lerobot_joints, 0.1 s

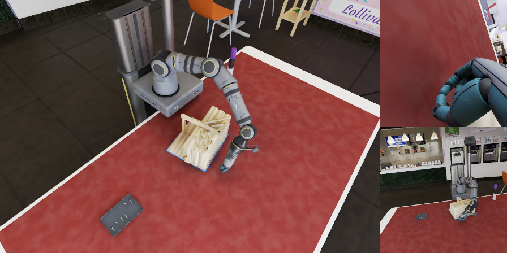R joints -20 71 -40 64 0 60 76, 556 -119 19, -28 -4 -96, 19 -98 -2, 0, tips 15 34 90, 16 45 91, 5 37 57. Torso joints 517. Base. Camera 759 -592 946, -40 46 -79, 74 67 1
{"j1.pos": -20.5, "j2.pos": 70.6, "j3.pos": -40.0, "j4.pos": 64.1, "j5.pos": -0.4, "j6.pos": 59.6, "j7.pos": 75.8, "grip.pos": 0, "thumb_x.pos": 14.8, "thumb_y.pos": 33.8, "thumb_z.pos": 90.0, "index_x.pos": 15.9, "index_y.pos": 44.9, "index_z.pos": 90.5, "middle_x.pos": 5.5, "middle_y.pos": 36.6, "middle_z.pos": 56.5, "t1.pos": 517.4, "forward.pos": 0.0, "left.pos": 0.0, "turn_left.pos": 0.0}

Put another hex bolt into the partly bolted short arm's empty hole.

{"j1.pos": -20.6, "j2.pos": 69.7, "j3.pos": -40.3, "j4.pos": 64.9, "j5.pos": 0.8, "j6.pos": 55.5, "j7.pos": 78.3, "grip.pos": 0, "thumb_x.pos": 15.4, "thumb_y.pos": 35.1, "thumb_z.pos": 89.4, "index_x.pos": 15.8, "index_y.pos": 43.7, "index_z.pos": 90.3, "middle_x.pos": 5.5, "middle_y.pos": 36.6, "middle_z.pos": 56.2, "t1.pos": 517.4, "forward.pos": 0.2, "left.pos": -0.1, "turn_left.pos": 0.0}
